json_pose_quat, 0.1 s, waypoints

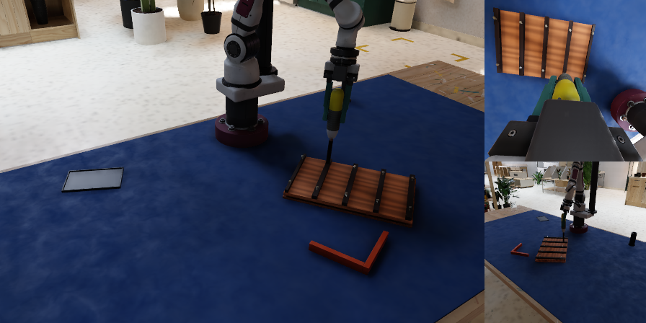R 312 88 172, 13 -16 -98, -77 -64 1, 33. Camera 1036 -634 653, -72 45 -53, 52 85 1
{"arm": {"position": [0.312, 0.088, 0.172], "rotation": [0.047, 0.901, -0.421, 0.093], "gripper": 0.033}}

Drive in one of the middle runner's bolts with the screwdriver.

{"arm": {"position": [0.311, 0.087, 0.169], "rotation": [0.046, 0.900, -0.423, 0.093], "gripper": 0.023}}
